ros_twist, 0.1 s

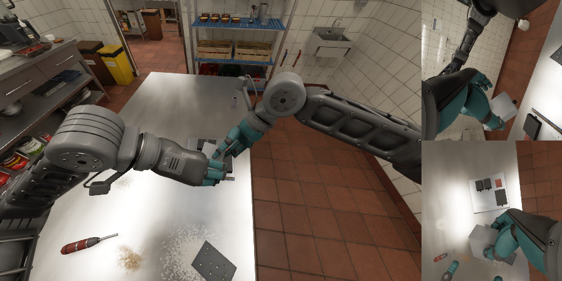R 451 -24 1132, -45 72 -53, 50 -28 -82, 32, tips 16 22 124, 23 69 125, 6 69 125, -10 43 56. L 395 24 1160, 49 -28 -82, 45 89 -4, 83, tips 15 2 124, 21 -96 125, 4 -96 125, -12 -96 122. Base. Head 0 52. Camera 235 0 1481, 61 0 -79, 0 -100 0

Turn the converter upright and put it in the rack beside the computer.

right_twist: {linear: {x: 0.000, y: 0.000, z: 0.000}, angular: {x: 0.00, y: 0.00, z: 0.00}}
right_gripper: {position: 0.018}
right_thumb: {thumb_x: 0.002, thumb_y: -0.009, thumb_z: 0.001}
right_index: {index_x: 0.000, index_y: 0.000, index_z: 0.000}
right_middle: {middle_x: 0.000, middle_y: 0.000, middle_z: 0.000}
right_ring: {ring_x: 0.000, ring_y: 0.000, ring_z: 0.000}
left_twist: {linear: {x: 0.020, y: -0.010, z: -0.030}, angular: {x: -0.05, y: 0.00, z: 0.04}}
left_gripper: {position: 0.081}
left_thumb: {thumb_x: 0.000, thumb_y: 0.000, thumb_z: 0.000}
left_index: {index_x: 0.000, index_y: 0.000, index_z: 0.000}
left_middle: {middle_x: 0.000, middle_y: 0.000, middle_z: 0.000}
left_ring: {ring_x: 0.000, ring_y: 0.013, ring_z: 0.000}
cmd_vel: {linear: {x: 0.000, y: 0.000}, angular: {z: 0.00}}
head: {pan: 0.00, tilt: 0.00}
